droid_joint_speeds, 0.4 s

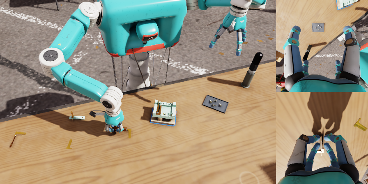R joints 68 55 -71 89 -95 82 109, 495 -271 30, -6 2 -100, -47 88 5, 20, tips 0 -17 123, 16 0 123, 0 17 123, -16 0 123. L joints 100 55 -55 86 -74 115 -31, 469 216 372, 0 0 -100, 0 -100 0, 126, tips 0 73 123, 73 0 123, 0 -73 123, -73 0 123. Torso joints 379. Base. Camera 1122 -371 922, -66 21 -72, 30 95 1

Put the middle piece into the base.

[0.00, 0.00, 0.00, 0.00, 0.00, 0.00, 0.00, 0.92, 0.000, 0.010, 0.000, -0.013, 0.000, 0.000, 0.000, -0.014, 0.001, 0.013, 0.000, 0.000, 0.00, 0.00, 0.00, 0.00, 0.00, 0.00, 0.00, 0.00, 0.000, 0.000, 0.000, 0.000, 0.000, 0.000, 0.000, 0.000, 0.000, 0.000, 0.000, 0.000, 0.000, 0.000, 0.000, 0.000]
